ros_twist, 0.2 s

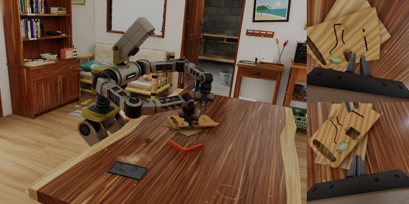R 522 -23 65, 2 55 -83, 100 -4 0, 2. L 544 132 94, 2 -8 -100, 98 18 0, 14. Base. Camera 888 -1469 669, -37 88 -31, 91 41 6

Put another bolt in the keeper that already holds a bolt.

right_twist: {linear: {x: 0.040, y: 0.229, z: -0.014}, angular: {x: 0.82, y: -0.01, z: 0.36}}
right_gripper: {position: 0.000}
left_twist: {linear: {x: 0.000, y: 0.000, z: 0.000}, angular: {x: 0.00, y: 0.00, z: 0.00}}
left_gripper: {position: 0.014}
cmd_vel: {linear: {x: 0.000, y: 0.000}, angular: {z: 0.00}}
